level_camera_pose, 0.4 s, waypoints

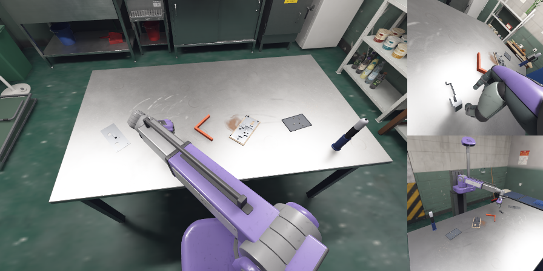R -191 825 590, 0 100 2, 87 -1 50, 19, tips 15 21 122, 15 74 123, 6 37 87, -9 31 78, -18 33 70. Base. Head -6 55. Camera 894, 0 82 57, 100 0 0
R452706398500600502587499550019t500500500i500500500m500500500r500500500l500500500 B500500500 E500500

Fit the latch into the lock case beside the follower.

R450707401500600501598500519019r500500499l501499500
